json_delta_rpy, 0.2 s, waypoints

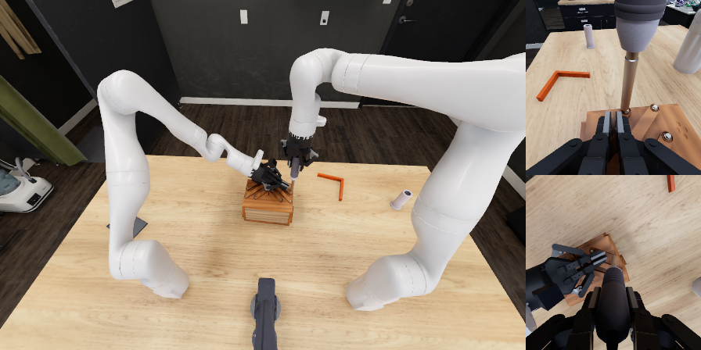R 389 -82 1078, 0 0 -100, -50 -86 0, 29. L 414 -50 923, -15 -87 -47, -98 18 0, 5. Camera -84 4 1581, 64 4 -77, 6 -100 0

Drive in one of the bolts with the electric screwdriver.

{"right": {"position": {"x": -0.6, "y": 0.8, "z": -6.0}, "rotation": {"roll": 0.9, "pitch": 0.2, "yaw": 0.1}, "grip": 0.23}, "left": {"position": {"x": 0.0, "y": 0.0, "z": -0.4}, "rotation": {"roll": 0.1, "pitch": 0.0, "yaw": 0.0}, "grip": 0.07}}
